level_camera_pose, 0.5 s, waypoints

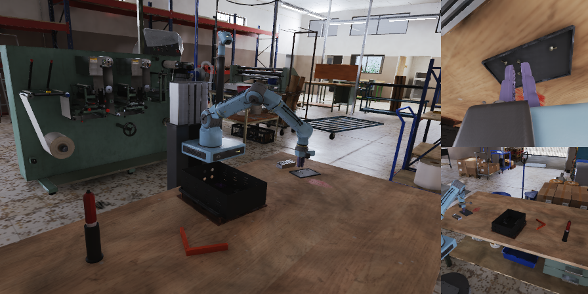R 465 516 1493, -1 100 1, 96 0 28, 10. Base. Camera 559, 1 28 96, 100 -4 0
R616629623499600501596500528010 B500500500

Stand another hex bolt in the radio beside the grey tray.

R617636623500600500595500533010
